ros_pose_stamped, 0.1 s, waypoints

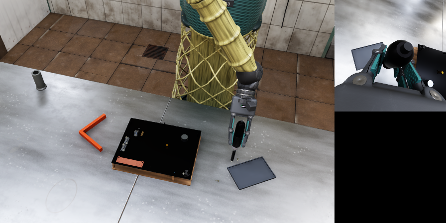R 704 69 900, 64 -7 -76, -12 -99 -1, 29. Base. Camera 1410 -82 1762, -68 -9 -73, -13 99 0
pose: {position: {x: 0.7042, y: 0.0687, z: 0.8997}, orientation: {x: 0.937, y: -0.059, z: 0.344, w: 0.015}}
gripper: {position: 0.0290}
base: {forward: 0.0000, left: 0.0000, turn_left: 0.000}

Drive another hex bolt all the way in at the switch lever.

pose: {position: {x: 0.7043, y: 0.0693, z: 0.8986}, orientation: {x: 0.936, y: -0.075, z: 0.343, w: 0.021}}
gripper: {position: 0.0000}
